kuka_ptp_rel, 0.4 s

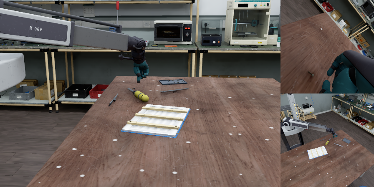R joints -53 80 289 18 -54 -48, 506 694 793, 11 -12 -99, -2 99 -12, 0, tips 17 34 104, 19 62 104, 6 36 87, -9 31 78, -18 32 70. Torso joints 645. Base. Camera 647 -892 1165, -8 96 -26, 100 8 0

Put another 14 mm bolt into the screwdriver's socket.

PTP_REL {A1 -0.95, A2 -0.87, A3 -6.7, A4 -0.90, A5 1.39, A6 1.99}
